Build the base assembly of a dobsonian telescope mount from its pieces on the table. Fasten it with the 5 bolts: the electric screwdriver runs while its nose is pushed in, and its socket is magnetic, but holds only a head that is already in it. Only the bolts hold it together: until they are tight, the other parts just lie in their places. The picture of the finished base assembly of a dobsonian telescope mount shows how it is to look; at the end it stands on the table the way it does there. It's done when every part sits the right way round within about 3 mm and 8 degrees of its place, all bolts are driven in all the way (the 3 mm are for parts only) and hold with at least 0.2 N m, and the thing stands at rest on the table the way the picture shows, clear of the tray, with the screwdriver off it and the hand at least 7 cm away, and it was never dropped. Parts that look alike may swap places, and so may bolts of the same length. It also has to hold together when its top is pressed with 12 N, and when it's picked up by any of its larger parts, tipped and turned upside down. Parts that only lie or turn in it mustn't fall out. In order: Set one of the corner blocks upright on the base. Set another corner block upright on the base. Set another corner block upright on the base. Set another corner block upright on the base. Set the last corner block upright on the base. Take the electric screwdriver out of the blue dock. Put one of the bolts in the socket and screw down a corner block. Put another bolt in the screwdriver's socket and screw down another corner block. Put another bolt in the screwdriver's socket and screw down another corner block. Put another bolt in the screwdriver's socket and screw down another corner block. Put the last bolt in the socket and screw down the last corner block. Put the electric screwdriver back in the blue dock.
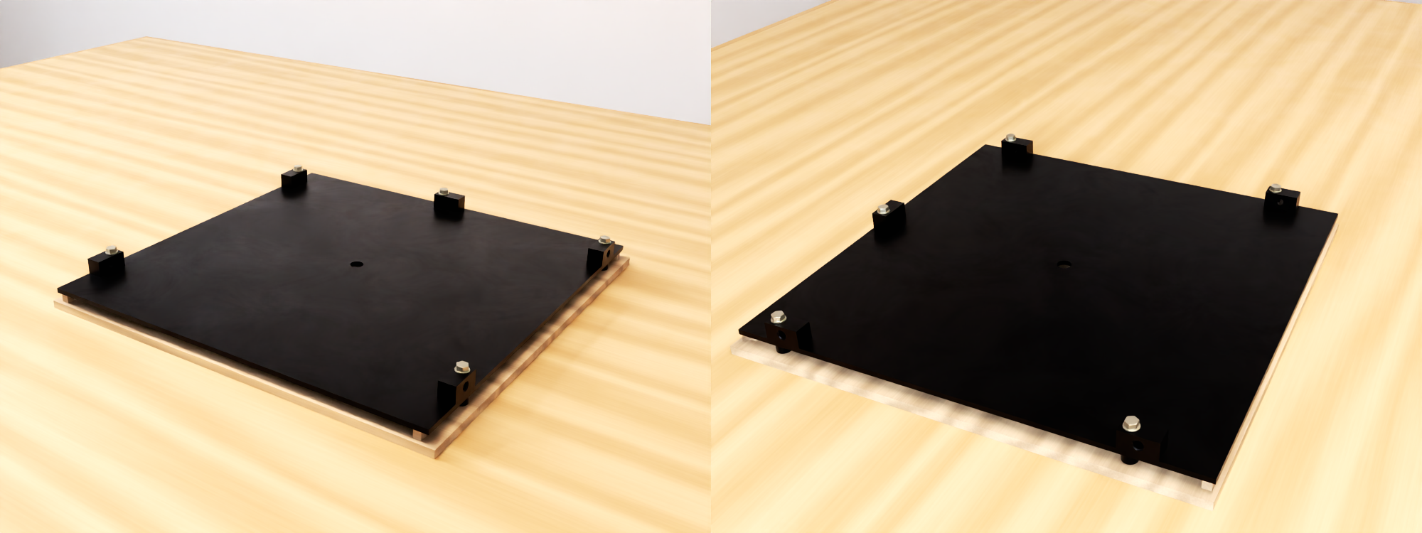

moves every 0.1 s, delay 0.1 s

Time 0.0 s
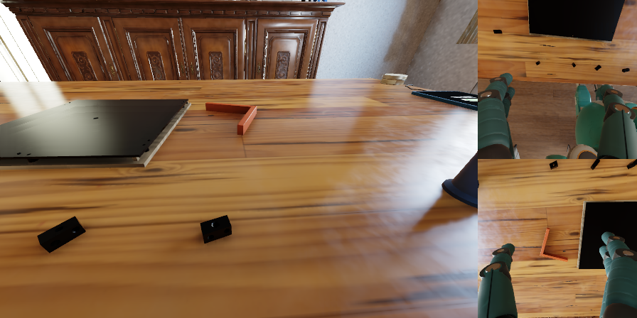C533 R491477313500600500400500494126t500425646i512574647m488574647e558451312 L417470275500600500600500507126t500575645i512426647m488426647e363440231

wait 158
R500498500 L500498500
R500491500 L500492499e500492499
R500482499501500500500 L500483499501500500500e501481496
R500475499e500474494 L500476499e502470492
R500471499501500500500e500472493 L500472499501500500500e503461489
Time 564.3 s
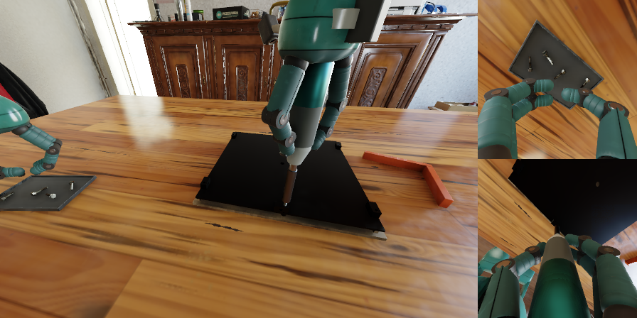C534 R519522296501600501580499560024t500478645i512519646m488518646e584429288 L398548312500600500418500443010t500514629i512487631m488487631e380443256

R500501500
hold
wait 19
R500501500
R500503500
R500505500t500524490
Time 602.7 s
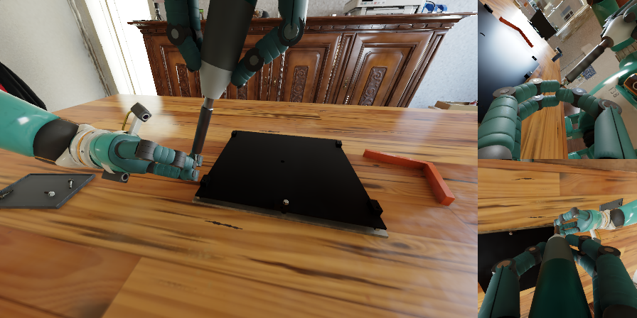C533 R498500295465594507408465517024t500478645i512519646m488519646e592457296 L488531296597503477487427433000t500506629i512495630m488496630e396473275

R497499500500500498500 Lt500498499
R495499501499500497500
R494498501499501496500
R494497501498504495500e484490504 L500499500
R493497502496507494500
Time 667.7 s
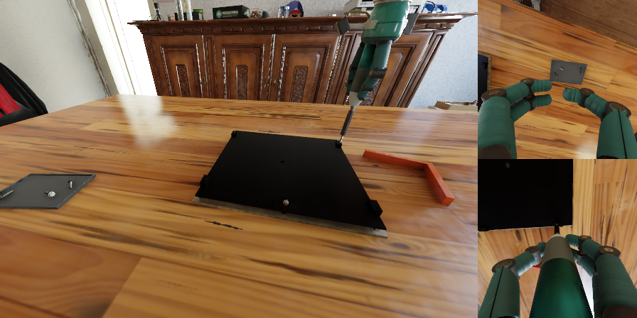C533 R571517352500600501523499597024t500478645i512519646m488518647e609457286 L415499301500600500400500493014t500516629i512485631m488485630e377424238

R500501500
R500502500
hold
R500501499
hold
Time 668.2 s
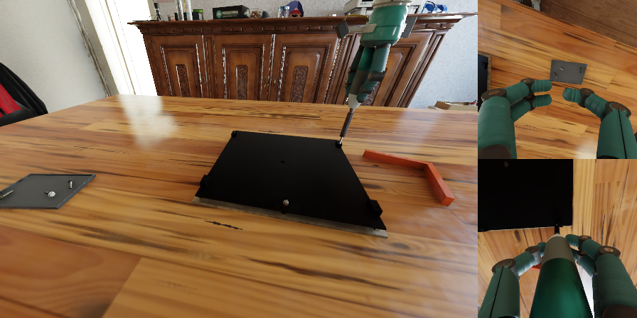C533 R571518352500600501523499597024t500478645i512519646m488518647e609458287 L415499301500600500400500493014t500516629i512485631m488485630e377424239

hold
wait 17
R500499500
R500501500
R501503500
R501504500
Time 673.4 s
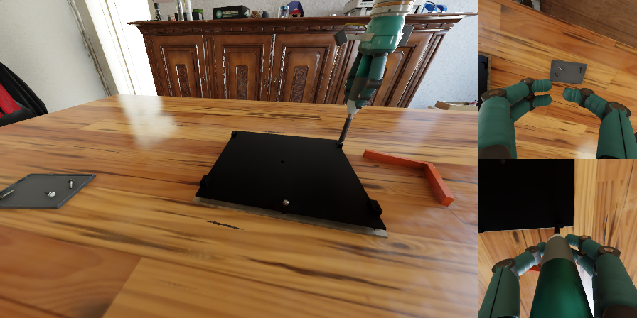C533 R571522352500600501523499597024t500478645i512519646m488518647e609459286 L415499301500600500400500493014t500516629i512485631m488485630e377424239

R500504500
R500504500
R500504500
R500505500
hold
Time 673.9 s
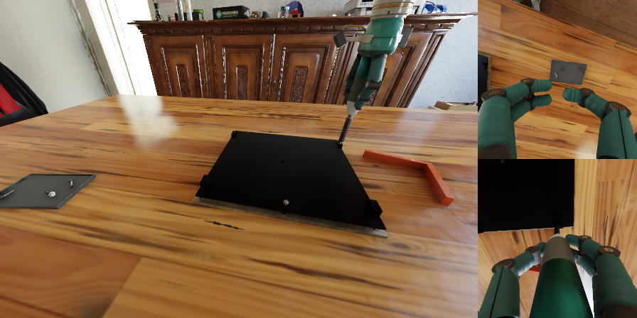C533 R571522352500600501523499597023t500478645i512519646m488518647e609460287 L415499301500600500400500493014t500516629i512485631m488485630e377424239

hold
R500504500
R500505500
hold
hold
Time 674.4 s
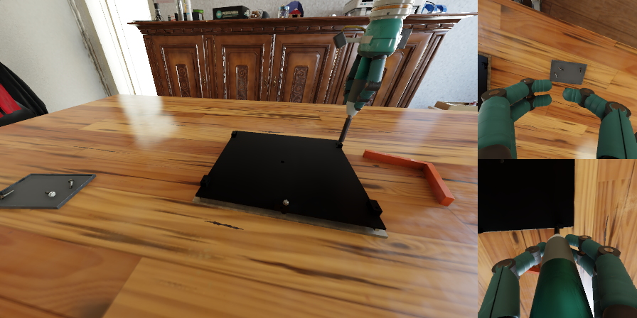C533 R571523352500600501523499597023t500478645i512519646m488518647e609460287 L415499301500600500400500493014t500516629i512485631m488485630e377424239

hold
hold
hold
hold
hold
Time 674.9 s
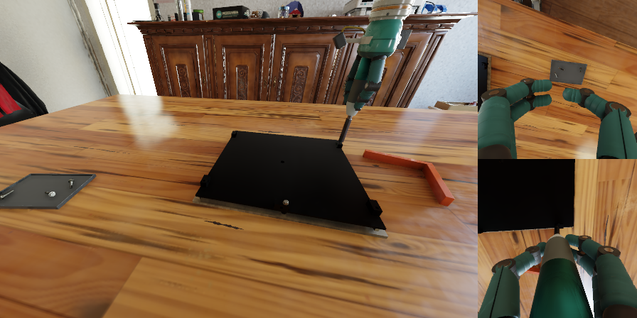C533 R571523352500600501523499597023t500478645i512519646m488518647e609460287 L415499301500600500400500493014t500516629i512485631m488485630e377424239

Re501529499
hold
Ri500481492
R500503500
hold
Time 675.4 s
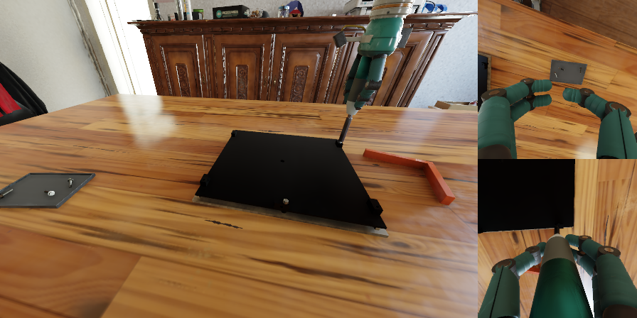C533 R571522352500600501523499597023t500478645i512519646m488518647e609466287 L415499301500600500400500493014t500516629i512485631m488485630e377424239

hold
R500505500
hold
hold
R500505500
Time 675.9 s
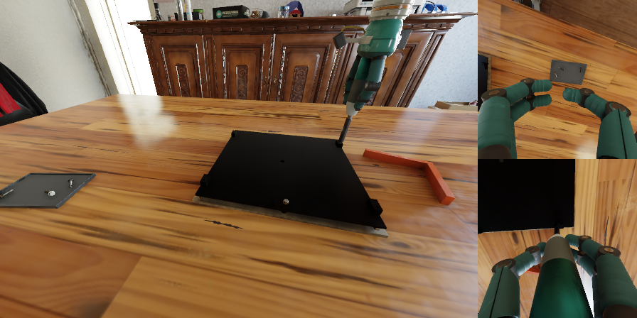C533 R571523352500600501523499597023t500478645i512519646m488518647e609466287 L415499301500600500400500493014t500516629i512485631m488485630e377424239

hold
hold
hold
R500505500
hold
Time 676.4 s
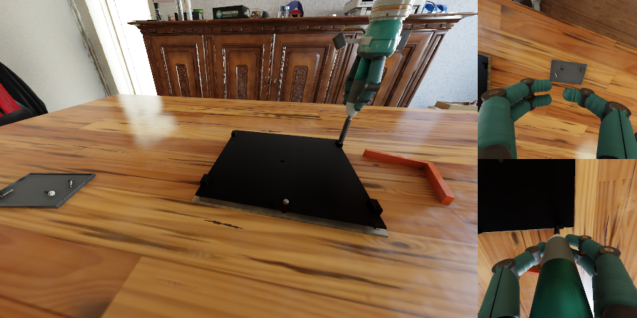C533 R571523352500600501523499597023t500478645i512519646m488518647e609467287 L415499301500600500400500493014t500516629i512485631m488485630e377424239

hold
R500505500
hold
hold
R500505500
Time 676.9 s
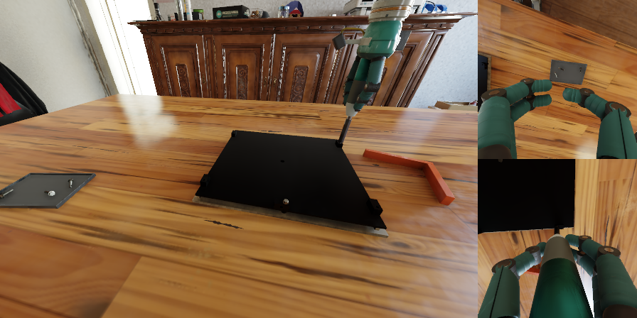C533 R571523352500600501523499597023t500478645i512519646m488518647e609467287 L415499301500600500400500493014t500516629i512485631m488485630e377424239

hold
hold
R500505500
hold
R500505500
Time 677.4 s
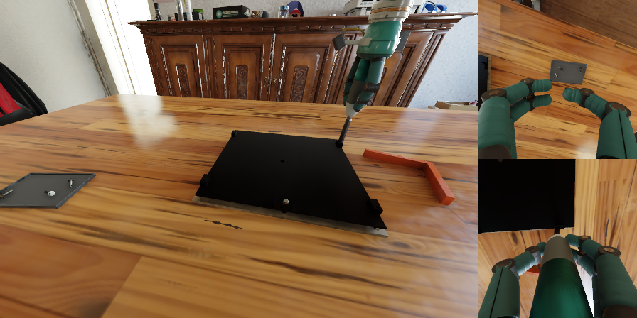C533 R571524352500600501523499597023t500478645i512519646m488518647e609467287 L415499301500600500400500493014t500516629i512485631m488485630e377424239

hold
R501505500
hold
R500505500
R500505500
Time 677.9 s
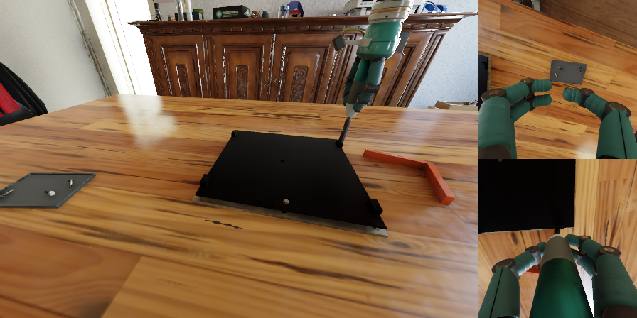C533 R571524352500600501523499597023t500478645i512519646m488518647e609467287 L415499301500600500400500493014t500516629i512485631m488485630e377424239

hold
R500505500
hold
hold
hold
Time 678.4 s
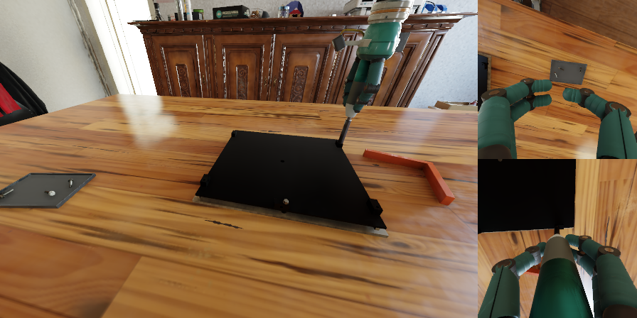C533 R571524352500600502523498597024t500478645i512519646m488518647e609467287 L415499301500600500400500493014t500516629i512485631m488485630e377424239

hold
hold
Re490547498
hold
R502507500
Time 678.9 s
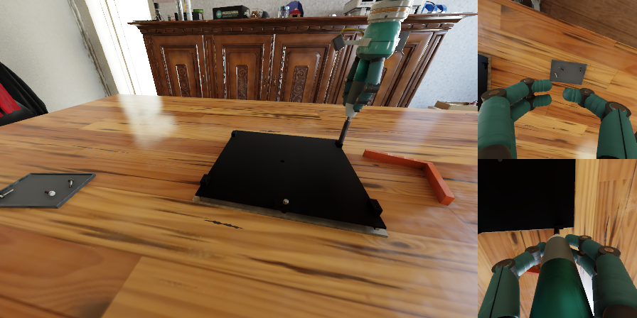C533 R571524352501600502522498598024t500478645i512519646m488518647e608472287 L415499301500600500400500493014t500516629i512485631m488485630e377424239

hold
hold
hold
hold
hold
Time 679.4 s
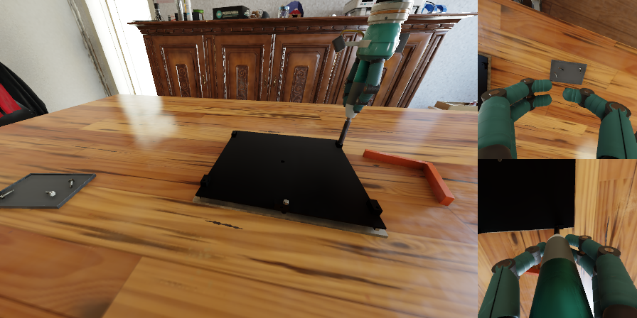C532 R571524352500600501523499597024t500478645i512519646m488518647e606478286 L415499301500600500400500493014t500516629i512485631m488485630e377424239

hold
hold
hold
hold
hold
